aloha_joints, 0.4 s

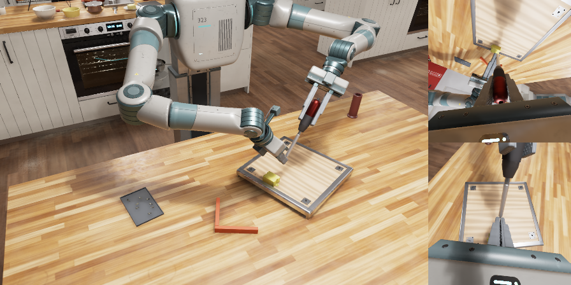R joints 74 27 -86 88 -78 58 -47, 618 25 115, -11 60 -79, 99 17 -1, 2. L joints 75 54 -76 119 -97 48 -156, 611 109 249, 33 -67 -67, 69 65 -31, 32. Torso joints 707. Camera 1320 -554 820, -74 34 -58, 42 91 0
[1.308, 0.937, -1.332, 2.069, -1.698, 0.830, -2.716, 0.25, 1.284, 0.476, -1.493, 1.539, -1.355, 1.021, -0.825, 0.01, 0.707]

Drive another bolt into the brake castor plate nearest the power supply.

[1.314, 0.903, -1.315, 2.136, -1.904, 0.954, -2.143, 0.17, 1.374, 0.426, -1.566, 1.557, -1.440, 1.097, -0.686, 0.00, 0.707]
